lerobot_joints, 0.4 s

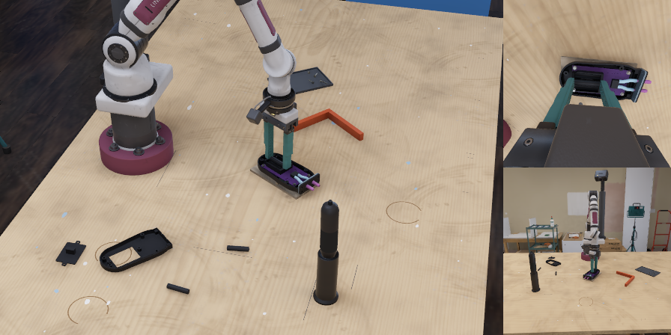R joints -1 33 121 -8 30 -65, 337 7 45, 0 0 -100, 86 -51 0, 44. Camera 686 -1460 1160, -21 77 -60, 96 26 -1
{"j1.pos": -1.4, "j2.pos": 32.8, "j3.pos": 121.0, "j4.pos": -8.1, "j5.pos": 30.4, "j6.pos": -65.0, "grip.pos": 55}

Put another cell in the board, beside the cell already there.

{"j1.pos": -1.4, "j2.pos": 32.5, "j3.pos": 120.8, "j4.pos": -8.3, "j5.pos": 31.0, "j6.pos": -65.2, "grip.pos": 74}
